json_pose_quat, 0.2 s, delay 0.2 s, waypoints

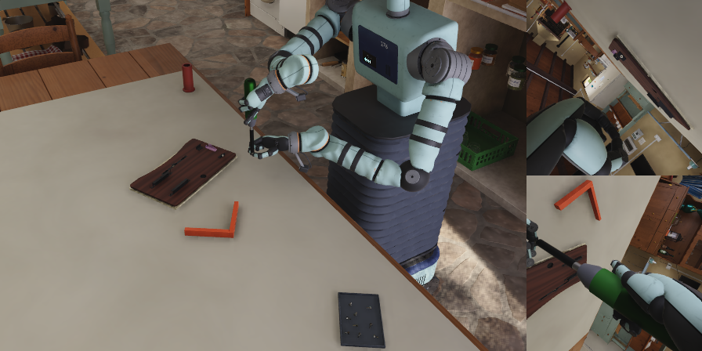R 580 -8 265, 25 -83 -50, 91 38 -19, 0, tips 54 81 66, 17 33 76, 4 22 60. L 570 31 113, 98 19 -7, -20 98 -5, 0, tips 15 -33 90, 16 -44 91, 6 -37 60. Base. Camera 1173 1195 1003, -39 -70 -59, -88 48 0
{"right": {"position": [0.580, -0.008, 0.265], "rotation": [0.367, 0.440, 0.744, -0.343], "gripper": 0.000, "thumb": [0.054, 0.081, 0.066], "index": [0.017, 0.033, 0.076], "middle": [0.004, 0.022, 0.060]}, "left": {"position": [0.570, 0.031, 0.113], "rotation": [0.679, -0.092, 0.727, 0.048], "gripper": 0.000, "thumb": [0.015, -0.033, 0.090], "index": [0.016, -0.044, 0.091], "middle": [0.006, -0.037, 0.060]}, "base": [0.000, 0.000, 0.000]}

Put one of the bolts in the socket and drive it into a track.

{"right": {"position": [0.579, -0.008, 0.264], "rotation": [0.368, 0.437, 0.748, -0.339], "thumb": [0.054, 0.080, 0.068], "index": [0.018, 0.031, 0.068], "middle": [0.004, 0.025, 0.051]}, "left": {"position": [0.569, 0.031, 0.112], "thumb": [0.015, -0.034, 0.089], "index": [0.016, -0.043, 0.092], "middle": [0.006, -0.037, 0.059]}, "base": [0.000, -0.001, 0.000]}
